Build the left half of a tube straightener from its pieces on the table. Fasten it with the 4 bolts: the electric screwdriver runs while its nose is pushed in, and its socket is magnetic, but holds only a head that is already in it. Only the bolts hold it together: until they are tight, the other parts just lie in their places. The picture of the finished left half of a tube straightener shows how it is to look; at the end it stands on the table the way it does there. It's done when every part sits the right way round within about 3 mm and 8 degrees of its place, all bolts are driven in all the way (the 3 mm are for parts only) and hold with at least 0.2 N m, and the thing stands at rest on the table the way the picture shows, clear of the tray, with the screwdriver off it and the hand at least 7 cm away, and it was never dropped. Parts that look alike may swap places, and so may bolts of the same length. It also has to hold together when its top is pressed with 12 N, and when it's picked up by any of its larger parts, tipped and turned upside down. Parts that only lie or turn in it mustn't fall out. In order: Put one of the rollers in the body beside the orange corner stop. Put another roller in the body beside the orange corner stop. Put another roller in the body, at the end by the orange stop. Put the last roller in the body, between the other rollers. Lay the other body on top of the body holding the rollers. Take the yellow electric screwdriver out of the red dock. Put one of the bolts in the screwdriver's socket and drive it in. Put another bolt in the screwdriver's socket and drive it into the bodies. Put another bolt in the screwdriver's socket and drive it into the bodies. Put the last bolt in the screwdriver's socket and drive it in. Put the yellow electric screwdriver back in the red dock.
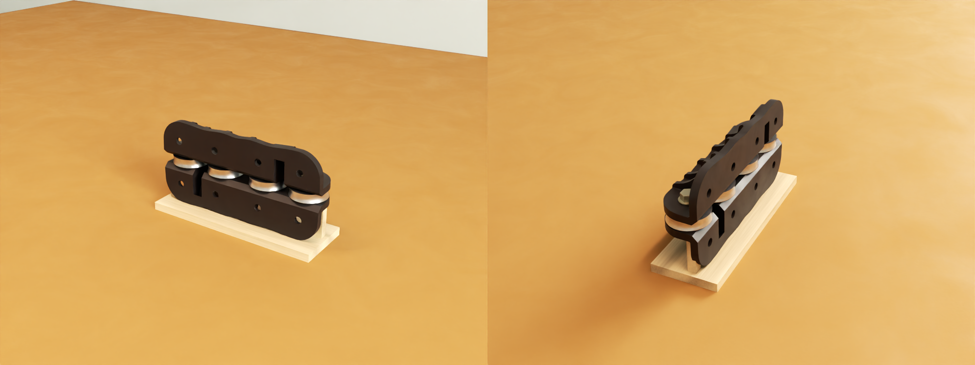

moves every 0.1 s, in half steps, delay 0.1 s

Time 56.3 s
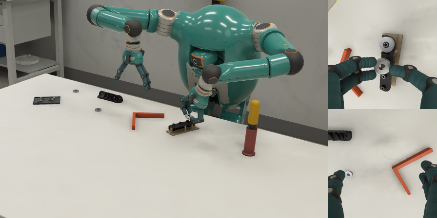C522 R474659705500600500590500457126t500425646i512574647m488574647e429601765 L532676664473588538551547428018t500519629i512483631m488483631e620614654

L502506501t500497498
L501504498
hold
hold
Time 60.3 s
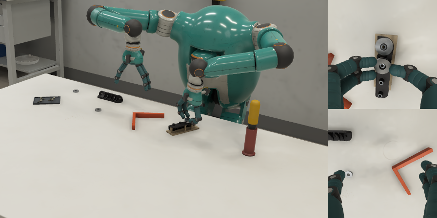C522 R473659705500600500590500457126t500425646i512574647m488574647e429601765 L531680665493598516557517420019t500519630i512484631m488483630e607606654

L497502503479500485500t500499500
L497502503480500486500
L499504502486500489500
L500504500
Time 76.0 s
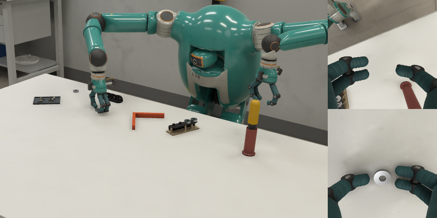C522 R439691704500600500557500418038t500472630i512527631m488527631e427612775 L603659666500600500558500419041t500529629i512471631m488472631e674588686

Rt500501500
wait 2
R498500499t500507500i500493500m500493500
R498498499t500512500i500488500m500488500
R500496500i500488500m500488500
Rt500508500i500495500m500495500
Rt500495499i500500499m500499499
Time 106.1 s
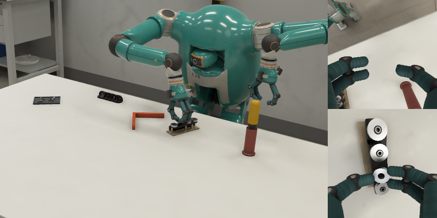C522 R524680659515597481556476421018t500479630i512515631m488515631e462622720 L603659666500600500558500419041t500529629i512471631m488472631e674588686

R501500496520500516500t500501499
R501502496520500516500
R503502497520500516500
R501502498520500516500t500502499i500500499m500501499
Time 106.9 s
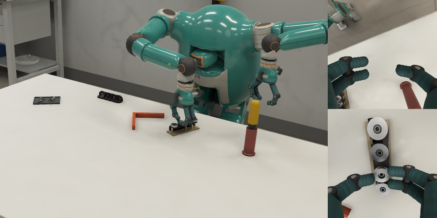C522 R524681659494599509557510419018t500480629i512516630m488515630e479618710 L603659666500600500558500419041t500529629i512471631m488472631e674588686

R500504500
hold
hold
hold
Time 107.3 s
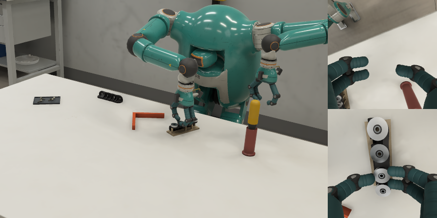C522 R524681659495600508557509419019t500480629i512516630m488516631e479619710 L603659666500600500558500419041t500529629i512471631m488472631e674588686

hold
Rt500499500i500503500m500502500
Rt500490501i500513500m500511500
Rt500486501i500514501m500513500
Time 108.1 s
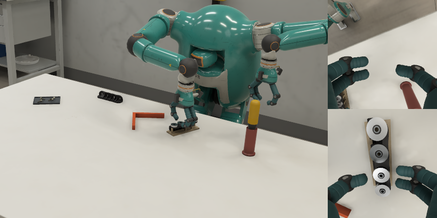C522 R524681659495600508557509419042t500469629i512529631m488528631e479619710 L603659666500600500558500419041t500529629i512471631m488472631e674588686

hold
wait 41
R500490500e497486497
R498474499
R498462499
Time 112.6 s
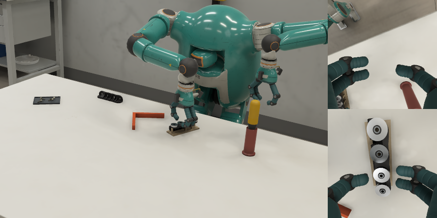C522 R524680659495600508558509419041t500470629i512529631m488528631e478617710 L603659666500600500558500419041t500529629i512471631m488472631e674588686

R498458496
R500472497
R500488500
hold
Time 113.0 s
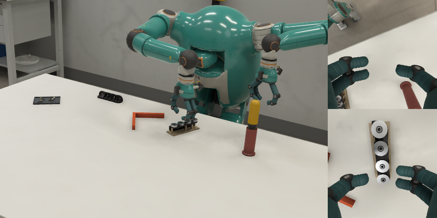C522 R524673658495600508557509419041t500470629i512529631m488528631e478614710 L603658666500600500558500419041t500529629i512471631m488472631e674588686

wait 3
Rt500498503i500502503m500503503
Rt500488511i500513511m500513511
Rt500472517i500529516m500529516
Rt500465513i500536512m500536512
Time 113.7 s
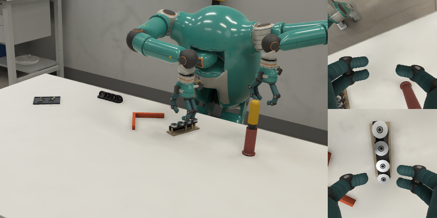C522 R524673658495600508557509419067t500458641i512542642m488542642e478614710 L603659666500600500558500419041t500529629i512471631m488472631e674588686

Rt500469505i500531505m500531505
Rt500481499
Rt500490498m500508499
Rt500496499i500502500
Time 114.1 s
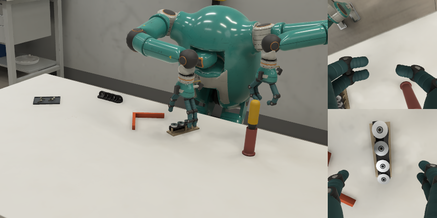C522 R524673658495600508557509419126t500426645i512573647m488573647e478614710 L603659666500600500558500419041t500529629i512471631m488472631e674588686

hold
hold
hold
R496498505500496500500
R487496513500490500500
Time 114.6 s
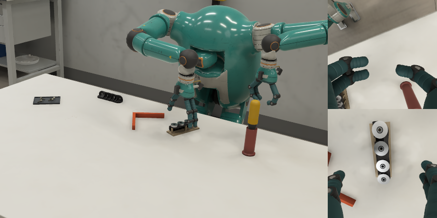C522 R524673659495600508558509419126t500425645i512574647m488574646e477613710 L603659666500600500558500419041t500529629i512471631m488472631e674588686

R474492525498480499500t500509500i500491500m500491500
R461488538500470497500t500513500i500488500m500488500
R448486555501458498500t500512500i500489500m500488500
R432488571501450498500t500509500i500490500m500489500
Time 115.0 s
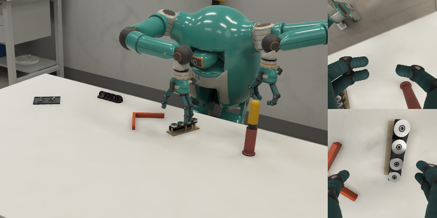C522 R516670667494600506575508434109t500436646i512563647m488562647e466613716 L603659666500600500558500419041t500529629i512471631m488472631e674588686

R427490577501446496500t500506500i500489500m500489500e412488565
R432496578501448496500t500506500i500489500m500489500
R434498575501448498500t500506500i500490500m500489500
R429504579501446498500t500507500i500489500m500488500
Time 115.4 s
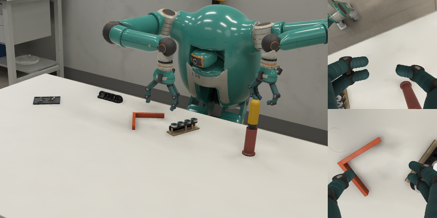C522 R501669683494600503594506468089t500444646i512550647m488550647e448611730 L603659666500600500558500419041t500529629i512471631m488472631e674588686

R426498579503444497500t500507500i500489500m500488500
R426496582503444497500t500508500i500489500m500488500
R430494577501446498500t500508500i500489500m500488500
R434496572501448498500t500509500i500488500m500488500
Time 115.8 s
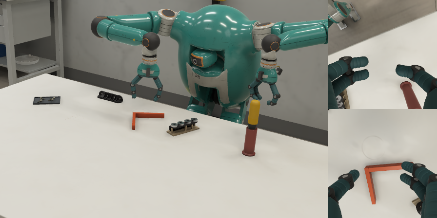C522 R483668702495600501599505513063t500454646i512536647m488534647e434609751 L603659666500600500558500419041t500529629i512471631m488472631e674588686

R432496568503448497500t500509500i500488500m500488500
R428498570503446497500t500510500i500487500m500488500e469466611
R425498573500444497500t500512500i500494500m500494500
R424498578500444497500t500512500i500494500m500495500
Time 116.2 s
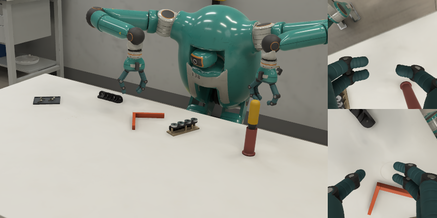C522 R470668716497600500588503547041t500465646i512524647m488523647e427602775 L603659666500600500558500419041t500529629i512471631m488472631e674588686

R427498577503446497500t500513500
R430500577501448498500t500504499i500494499m500496499
R436504569500452497500t500512496i500488496m500489497
R444510560501456498500t500519492i500483494m500484494
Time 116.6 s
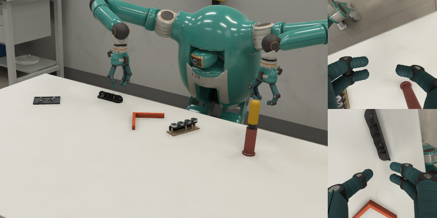C522 R455668732499600499565501576024t500476645i512518646m488518646e430592800 L603659666500600500558500419041t500529629i512471631m488472631e674588686

R456518544501466498500t500516494i500488495m500488495
R473524527501478498500t500495503i500508502m500508502
R487524513500490500500
R496520505i500512504m500512504
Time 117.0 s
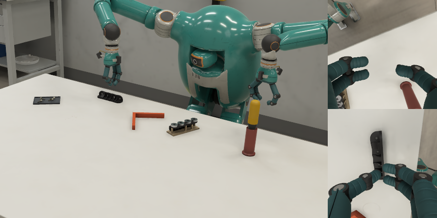C522 R448673739500600500550500587015t500483644i512515645m488515645e432589807 L603659666500600500558500419041t500529629i512471631m488472631e674588686

R500514500
hold
R500502500500500500500
hold
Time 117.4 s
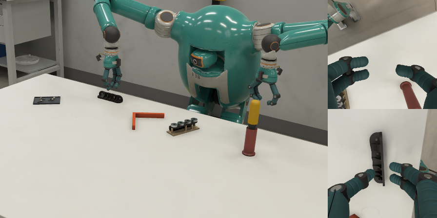C522 R449675739500600500550500587025t500479645i512520646m488520646e432590807 L603659666500600500558500419041t500529629i512471631m488472631e674588686

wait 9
R497506500
R495514503500498500500
R495524503
R496530505
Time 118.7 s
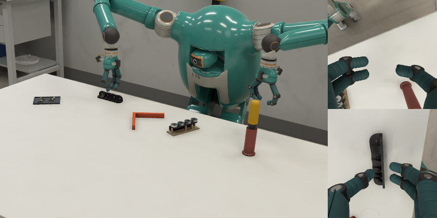C522 R448677739500600500549500587025t500479645i512520646m488520646e432590807 L603659666500600500558500419041t500529629i512471631m488472631e674588686

R499530502
R500526500
R500518500
R500510500
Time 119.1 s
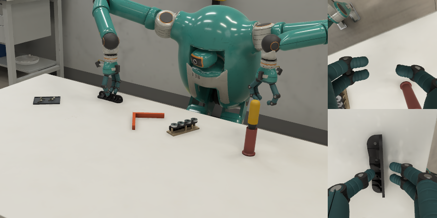C522 R447683739500600500549500587025t500479645i512520646m488520646e431592805 L603659666500600500558500419041t500529629i512471631m488472631e674588686

R500506500
hold
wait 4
Rt500505500i500496500m500496500
hold
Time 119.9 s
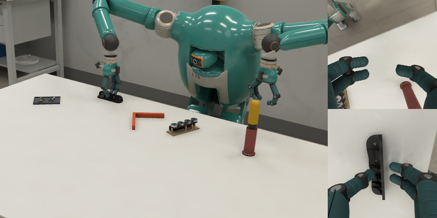C522 R447684739500600500549500587024t500479645i512520646m488520646e431593805 L603659666500600500558500419041t500529629i512471631m488472631e674588686

Ri500495500m500496500
Rt500505500i500495500m500496500
Rt500505500i500496500m500496500
Ri500495500m500496500
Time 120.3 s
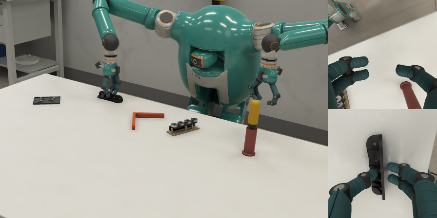C522 R447684739500600500549500587013t500485645i512515646m488515646e431593805 L603659666500600500558500419041t500529629i512471631m488472631e674588686

Rt500505500i500495500m500496500
Rt500505500i500495500m500496500
Rt500505500i500495500m500495500
Rt500499500i500500499m500495500
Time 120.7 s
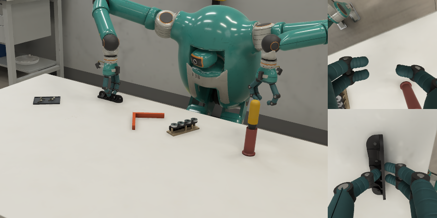C522 R447683739500600500549500587004t500490646i512510647m488511647e431593805 L603659666500600500558500419041t500529629i512471631m488472631e674588686

Rt500502499i500498499m500499500
Rt500508497i500495498m500497498
Rt500513494i500491497m500494497
Rt500514493i500490496m500492496
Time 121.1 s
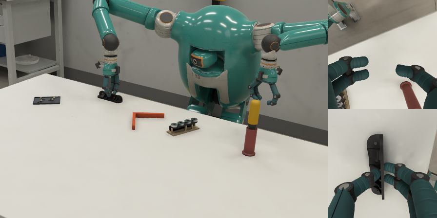C522 R447684739500600500549500587002t500491646i512510647m488509646e431593805 L603659666500600500558500419041t500529629i512471631m488472631e674588686

Rt500513494i500489496m500491496
hold
hold
hold
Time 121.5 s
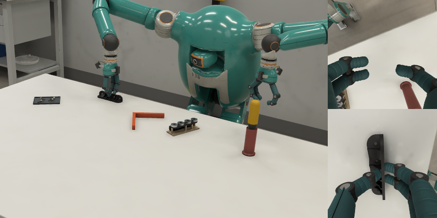C522 R447684739500600500549500587000t500492645i512509647m488509646e431593805 L603659666500600500558500419041t500529629i512471631m488472631e674588686

hold
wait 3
R501494498
R503486497
R505470494500498500500
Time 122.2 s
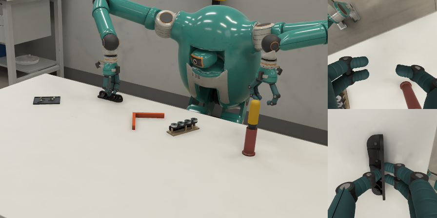C522 R448682739500600500549500587000t500492645i512509647m488509646e431592805 L603659666500600500558500419041t500529629i512471631m488472631e674588686

R512456489500496500500
R524446476500490500500
R540444460500484500500
R554452446500476500500
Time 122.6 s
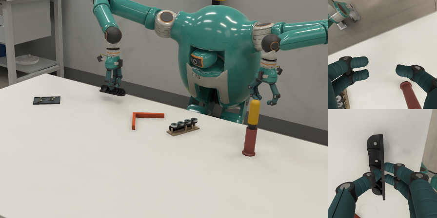C522 R453671734500600500543500590000t500492645i512509647m488509646e430592802 L603658666500600500558500419041t500529629i512471631m488472631e674588686

R564464436500472500500e481528418
R570478433501470498500
R571488431500470500500
R571496431500472500500
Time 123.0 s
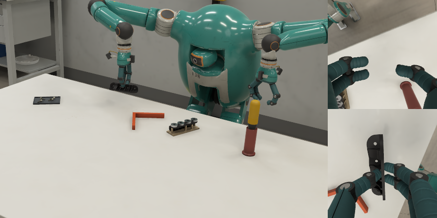C522 R467666720500600500522500598000t500492645i512509647m488509646e427600783 L603659666500600500558500419041t500529629i512471631m488472631e674587686

R572494427500470500500i500489495e511530385
R574494424500470500500 Le502504501
R576494425500470500500e531524389
R576490425498468499500
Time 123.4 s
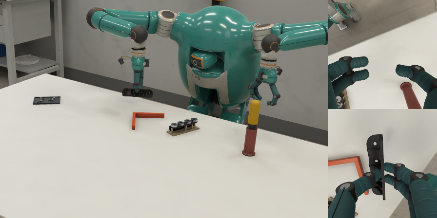C522 R483664704499600500500500600000t500492645i512509647m488509646e431605758 L603658666500600499558499419041t500529629i512471631m488472631e674587686

R577500431500468500500
R575494429497470500500
R575496429498470499500
R578498426498468499500
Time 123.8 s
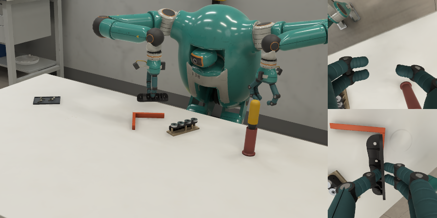C522 R500664689500600500477500597000t500492645i512509646m488509646e443609737 L603659666500600500558500419041t500529629i512471631m488472631e674587686

R581498422500468500500e574500415
R583498420500470500500
R581496422497470500500
R573498428497472500500
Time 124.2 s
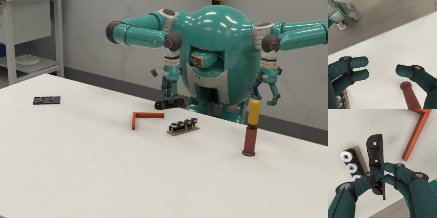C522 R519663670500600500452500588000t500492645i512509646m488509646e460609720 L603658666500600500558500419041t500529629i512471631m488472631e674588686

R563506435498474499500
R548510447498480499500
R533514462498486499500
R519516479497492500500
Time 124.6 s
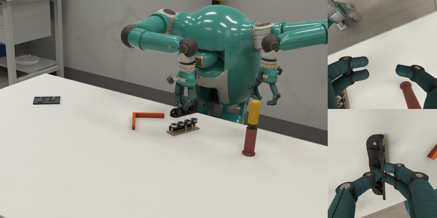C522 R528665660500600501442499581000t500492645i512509646m488509646e474611712 L603659666500600500558500419041t500529629i512471631m488472631e674588686

R509518492497496500500
R503514500t500512495
R500510500
hold
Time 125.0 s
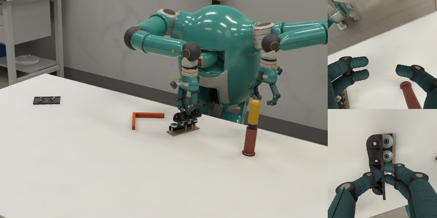C522 R529668659500600500440500580000t500492645i512509646m488509646e475612711 L603659666500600500558500419041t500529629i512471631m488472631e674588686

R500504500
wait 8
Rm500491496
hold
hold
hold
hold
hold
hold
Rt500512494
hold
hold
hold
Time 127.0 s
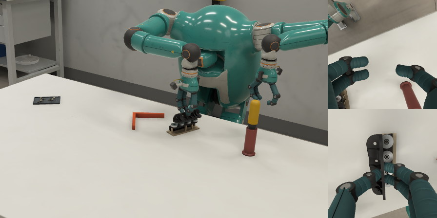C522 R529669659500600499440500580000t500492645i512509646m488509646e475613711 L603659666500600500558500419041t500529629i512471631m488472631e674588686

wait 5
R496502505502500501500
R492506509
R489510514502500501500
R487510516502502501500e485498506
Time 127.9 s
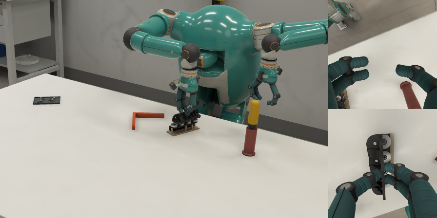C522 R528670661499600500440499580000t500492645i512509646m488509646e474613712 L603659666500600500558500419041t500529629i512471631m488472631e674588686

R489508514502502501500
R492506509502500501500
R495506503
hold
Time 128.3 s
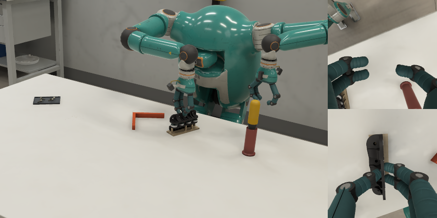C522 R526672663498600501441498581000t500492645i512509646m488509646e472613713 L603658666500600500558500419041t500529629i512471631m488472631e674588686

R500504500
R503504500
R503504500
R500502500
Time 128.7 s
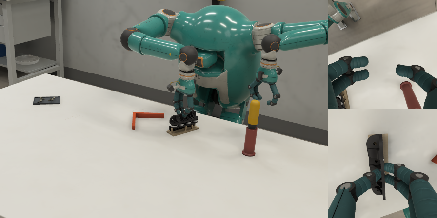C522 R527672663498600501441498581000t500492645i512509646m488509646e472614713 L603659666500600500558500419041t500529629i512471631m488472631e674588686

hold
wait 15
R498502499
R498506499500498500500
R500506500
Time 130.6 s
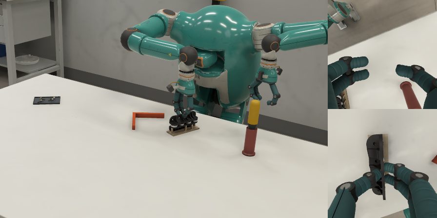C522 R526673663498600501440498580000t500492645i512509646m488509646e472614713 L603659666500600500558500419041t500529629i512471631m488472631e674588686

R500504500
Ri500491497
hold
hold
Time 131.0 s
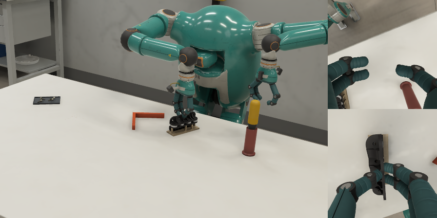C522 R526673663498600501440498580000t500494644i512507646m488508646e472614713 L603659666500600500558500419041t500529629i512471631m488472631e674588686

hold
hold
hold
Ri500491496
R500502500
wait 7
R502500501500502500500
R500498503500504500500
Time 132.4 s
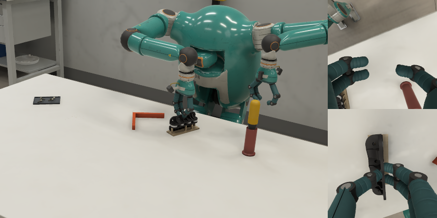C522 R526673663498600501440498580000t500494644i512507646m488508646e472614713 L603659666500600500558500419041t500529629i512471631m488472631e674588686

R500500503
R500502500
hold
hold
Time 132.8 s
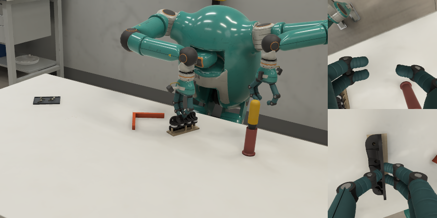C522 R526673664498600501441498581000t500493644i512507646m488508646e472614713 L603659666500600500558500419041t500529629i512471631m488472631e674588686

R500502500
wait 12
Rt500506498i500495498m500496499
Rt500501500i500499500m500499500
Rt500499500i500501500m500501500
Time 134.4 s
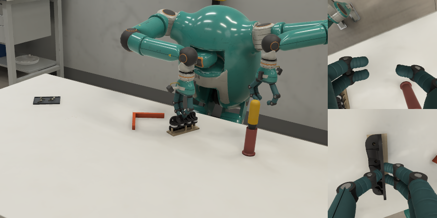C522 R526673664498600501442498581000t500493645i512508646m488509646e472614713 L603659666500600500558500419041t500529629i512471631m488472631e674588686

Rt500497500i500503500m500503500
Rt500496500i500504500m500504500
Rt500492500i500508500m500508500
Rt500489500i500509500m500508500
